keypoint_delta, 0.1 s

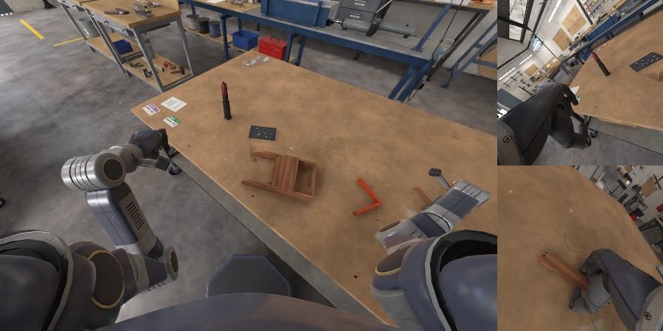R 765 669 252, -1 100 0, 98 1 20, 21, tips 17 22 106, 17 72 108, 6 44 74, -10 40 66, -21 39 60. L -269 415 344, 0 94 34, 0 34 -94, 26, tips 16 -19 106, 16 -75 108, 6 -44 74, -10 -40 66, -21 -39 60. Base. Head 0 55. Camera 669, 0 82 57, 100 0 0

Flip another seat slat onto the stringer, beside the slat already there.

R500504501495501499504501501t500500500m500500500r500500500l500500500 L500500500t501501500i500500500m500500499r500500500l500501500 B500500500
